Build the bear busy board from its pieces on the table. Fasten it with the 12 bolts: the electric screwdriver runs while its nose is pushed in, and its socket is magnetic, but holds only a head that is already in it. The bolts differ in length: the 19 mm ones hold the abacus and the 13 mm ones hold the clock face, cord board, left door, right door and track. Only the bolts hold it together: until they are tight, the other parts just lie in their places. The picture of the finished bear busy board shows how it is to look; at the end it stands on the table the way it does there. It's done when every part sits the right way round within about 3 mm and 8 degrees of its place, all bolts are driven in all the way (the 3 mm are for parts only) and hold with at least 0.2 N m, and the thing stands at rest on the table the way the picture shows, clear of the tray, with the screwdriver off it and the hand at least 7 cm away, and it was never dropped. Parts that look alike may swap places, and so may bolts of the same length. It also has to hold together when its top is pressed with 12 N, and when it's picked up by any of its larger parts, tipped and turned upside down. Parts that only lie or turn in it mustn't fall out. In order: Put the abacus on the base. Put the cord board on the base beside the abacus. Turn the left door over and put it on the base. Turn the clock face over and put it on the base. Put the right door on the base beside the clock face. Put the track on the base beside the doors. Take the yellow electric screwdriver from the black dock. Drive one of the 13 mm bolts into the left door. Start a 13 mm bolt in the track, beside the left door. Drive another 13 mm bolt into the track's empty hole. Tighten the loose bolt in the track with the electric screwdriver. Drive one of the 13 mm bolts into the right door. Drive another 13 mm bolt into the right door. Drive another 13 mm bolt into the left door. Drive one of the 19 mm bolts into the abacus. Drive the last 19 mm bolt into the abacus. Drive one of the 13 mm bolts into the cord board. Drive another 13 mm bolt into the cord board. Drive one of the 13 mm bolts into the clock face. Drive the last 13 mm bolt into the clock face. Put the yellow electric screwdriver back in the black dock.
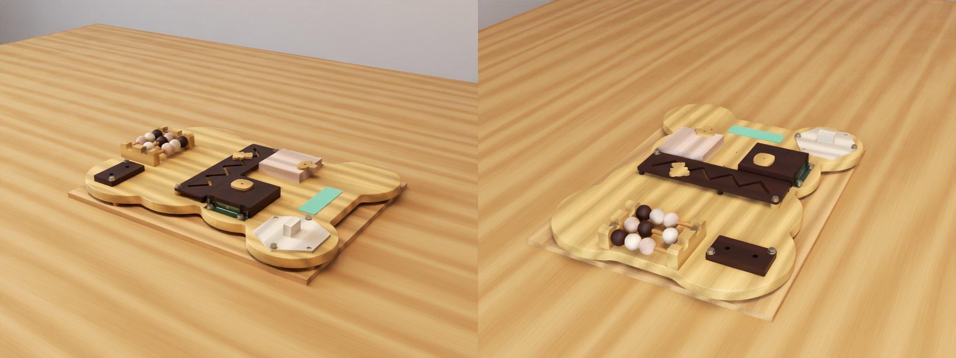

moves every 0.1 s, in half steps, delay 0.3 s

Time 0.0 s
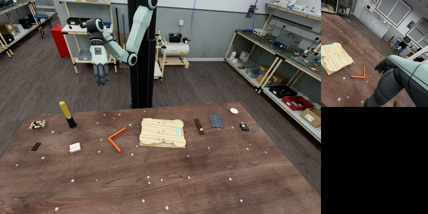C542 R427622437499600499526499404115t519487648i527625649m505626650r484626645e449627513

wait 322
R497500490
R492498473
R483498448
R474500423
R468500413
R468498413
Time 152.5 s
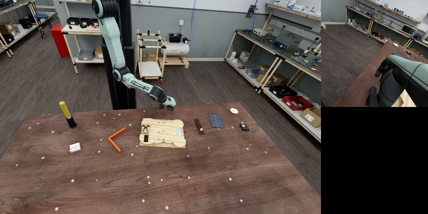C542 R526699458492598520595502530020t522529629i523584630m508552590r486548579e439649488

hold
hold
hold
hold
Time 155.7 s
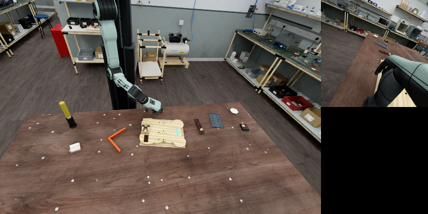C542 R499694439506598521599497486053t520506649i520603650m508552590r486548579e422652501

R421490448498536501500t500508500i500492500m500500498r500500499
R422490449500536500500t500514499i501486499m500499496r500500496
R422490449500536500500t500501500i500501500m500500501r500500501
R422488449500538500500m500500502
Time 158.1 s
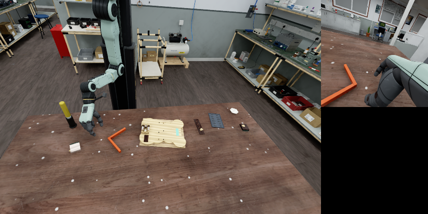C542 R413690391530594483472491404042t520514649i520598650m508552590r486548580e423652512

R451510481501538497500
R453508480501538497500
R454506479499536498500
R454508482499536498500
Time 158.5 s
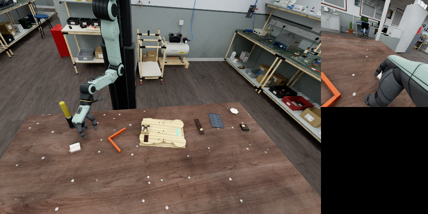C542 R402693387527593474446492416042t520514649i520598650m508552590r486548580e423652510

R454508482499536498500
R458508482499534498500
R467508486500528500500
R476506490500520500500
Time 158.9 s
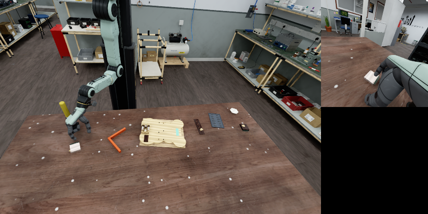C542 R391694382521592467425494435042t520514649i520598650m508552590r486548580e422652506

R485502494500510500500
R495500498500504500500
R499500498
hold
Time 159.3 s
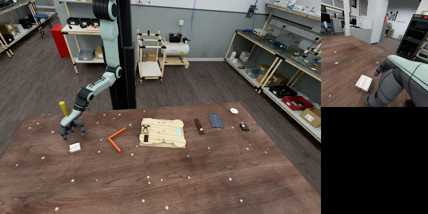C542 R384696380516592463414495450042t520514649i520598650m508552590r486548580e421652502

hold
hold
hold
hold
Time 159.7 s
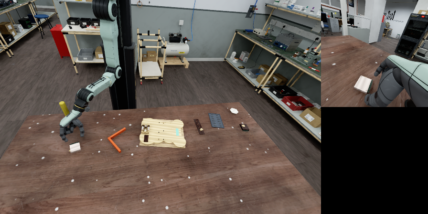C542 R384696379516592463413495450042t520514649i520598650m508552590r486548580e420652502

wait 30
R500508488
R499516478
R499522473
R500526475
R500526484
R500526496
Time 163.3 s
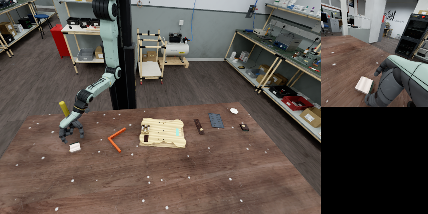C542 R383698376516592463413495450042t520514649i520598650m508552590r486548580e420652498

R500522500500500500500
R501516502
R500508500
hold
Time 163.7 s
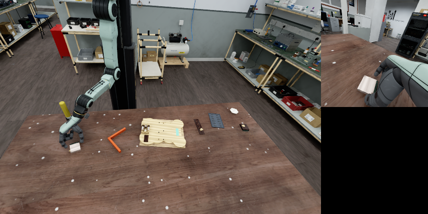C542 R383704373516592463413495450042t520514649i520598650m508552590r486548580e419652496

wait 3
Rt499500500
hold
Rt499502500i500499500
Rt500506500i500496500
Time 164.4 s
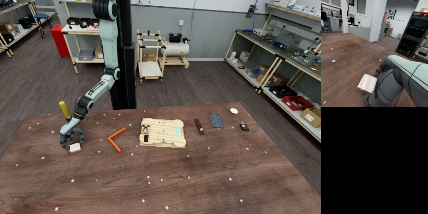C542 R383705373516592463413495450042t520514649i520598650m508552590r486548580e419652496

Ri500495500
Ri500495500
R499502498t499505500i500495500
Ri500495500
Ri500495500
Rt500504500i500495500
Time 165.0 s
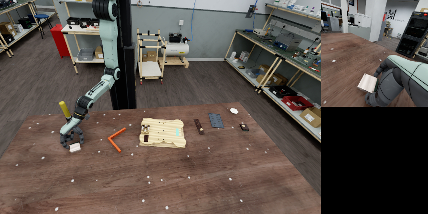C542 R384705373516592463413496450036t520517649i520593650m508552590r486548580e419652496

Rt499505500i500495500
Ri499500500
Rt499504499i500497499m500500499r500500499
Ri500496499m500500497r500500497
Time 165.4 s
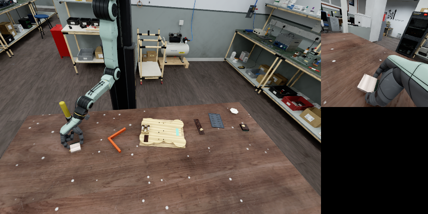C542 R384705373516592463413496450032t520519649i519588650m508552590r486548580e419652496

Rt500505499i501495499m500500496r500500496
Rm500500496r500500496
Rm500500497r500501497
Rt499505500m500500497r500501498
Rr500501498
hold
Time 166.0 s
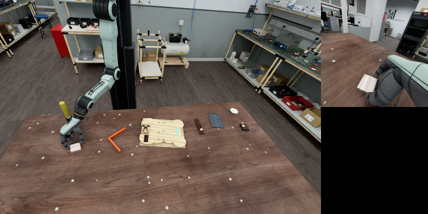C542 R383705373516592463413495450031t520519648i520586650m508552585r486549575e419652496

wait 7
Rt500502500i500498500
Rt500499500i500501500
hold
Rt500499500i500501500
Rt500498500i500501500
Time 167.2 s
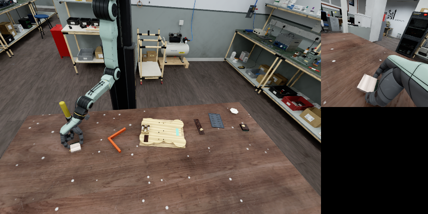C542 R383705373516592463413495450031t520519649i520587650m508552583r486550573e419652496

Rt500497500i500502500
Rt499493500i500506500m500500501r500500501
Rt499490500i500509500m500500504r500499503
Rt499490500i500508500m500500505r500499505
Rt498492500m500500505
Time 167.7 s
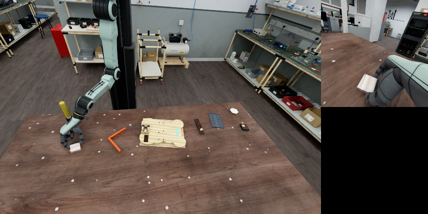C542 R383705373516592463413495450035t521517649i520590650m508552583r486550573e419652496

Rr500500503
Rr500500502
hold
hold
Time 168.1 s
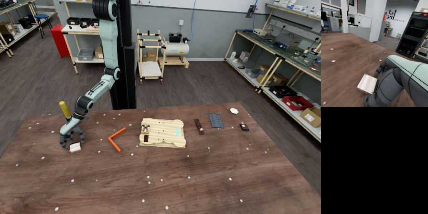C542 R383705373516592463413495450047t520509649i520598650m508552589r486549579e419652496

Rt498499499
hold
hold
Rt498500500
hold
Rt497501500
hold
Rt497502500
hold
Rt497502501
Rt497502501
Rt497503500
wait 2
Rt497503500
hold
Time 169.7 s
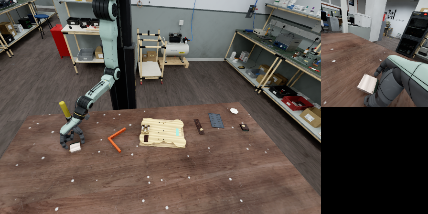C542 R384705373516592464413496450044t519512648i520598650m508552589r486549579e419652496

hold
Rt497504500
hold
Rt498504499
Rt499504499
hold
Rt500502500
Rt501502500
Rt501501501
Rt502501501
hold
Rt502501500
Rt502500500
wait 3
Rt501499500
hold
hold
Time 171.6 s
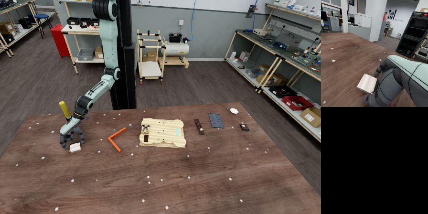C542 R383705373516592463413495450044t523512649i520598650m508552589r486549579e419652496

hold
Rt501499500
hold
Rt498502500i500498500
Rt497505500i500495500
Ri500495500
Rt497505500i500495500
Rt498505500i500495500
Ri500495500
Rt498505500i500495500
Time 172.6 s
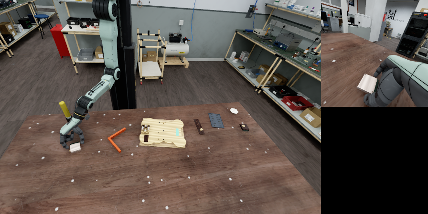C542 R384705373516592463413495450039t522514649i520594650m508552589r486549579e419652496

Rt498505500i500496500
Ri500496500
Rt499505499i500495500
Rt499502500i500499500
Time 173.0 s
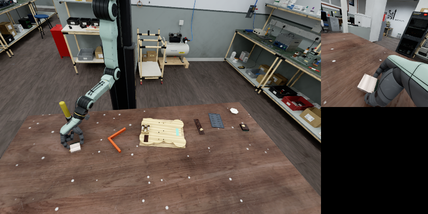C542 R384705373516592463413496450034t521517649i520588650m508552589r486549579e419652496

Rt499504499i500497499m500500498r500500498
Rm500500497r500500496
Rt499506499i500496499m500500496
Rm500500497r500500497
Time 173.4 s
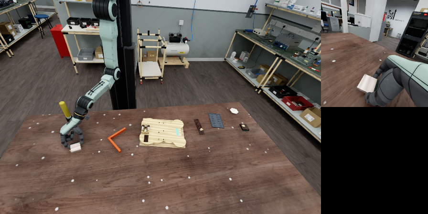C542 R383705373516592463413496450032t521518649i520586650m508552589r486549579e419652496

Rm500500497r500501498
Rr500501498
hold
hold
Rm500501499
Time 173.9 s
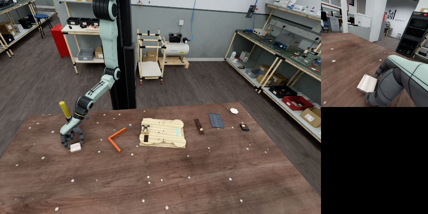C542 R383705373516592463413495450031t521518648i520586650m508552583r486550574e419652496

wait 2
R500498500
R500486500
R500468500
R500448500
R503438501501498502500
R504446498504490511500t501505500
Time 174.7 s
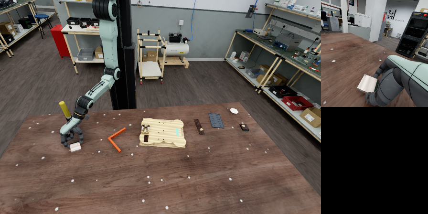C542 R383703373516592463413495450031t520519648i520586650m508553582r486550574e419652496

R504464495506484519500
R506478494508480523500
R507486496509478525500
R507488496508478527500
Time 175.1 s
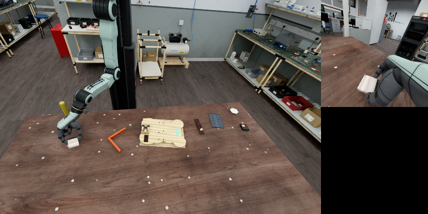C542 R384691373512593466416491446031t520519649i520586650m508553582r486550574e419652495

R507488496508478527500
R507486496510478526500
R507486496509478525500
R507488496507478526500
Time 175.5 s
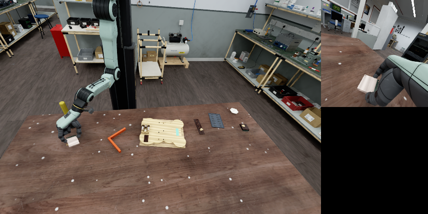C542 R384688373498596473429479432031t520519649i519586650m508553582r486550574e419652495

R508490498508478527500
R508490498508478527500
R506490499509478525500
R506490499509476525500
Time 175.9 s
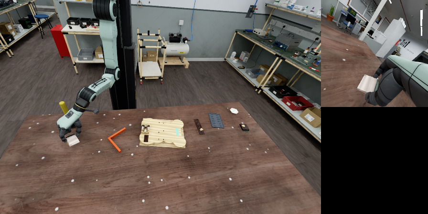C542 R385685372482596478447472420031t520519649i519586650m508553582r486550574e420652495

R508490498508476527500
R508492498508478527500
R505496497508480527500
R505506497506480528500
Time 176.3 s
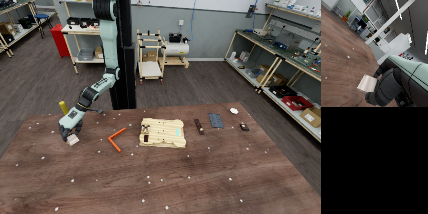C542 R386683372466592480469469410031t520519649i519586650m508553582r486550574e420652496

R504514495506478528500
R503516496506478527500
R503516496504480528500
R503516496505480529500
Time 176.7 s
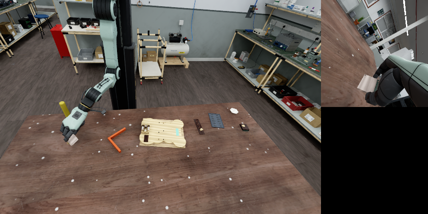C542 R387683371449584479491471405031t520519649i519586650m508553582r486550574e420652498

R505516497506480528500
R505516497506480528500
R503518496505478529500t501505500
R503516496504478528500
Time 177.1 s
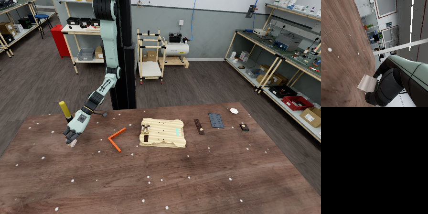C542 R387686370436572473512476404031t520519649i519586650m508553582r486550574e421652500

R502516499504480528500
R501516497506480528500
R501516497506480528500
R502514499505482525500
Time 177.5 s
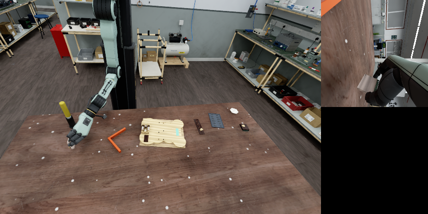C542 R387689368426557465532484407031t521519649i519586650m508553582r486550574e421652502

R502516499504484520500
R500516500502490512500
R500518500501494506500
R502524499
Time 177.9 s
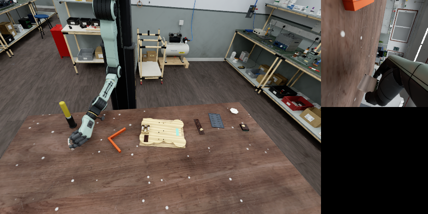C542 R387691368421543456548497412031t521519649i519586650m508553582r486550574e421652503

R502526499
R501520502500500500500
R501512502t500503500i500497500
Rt500501500i500499500
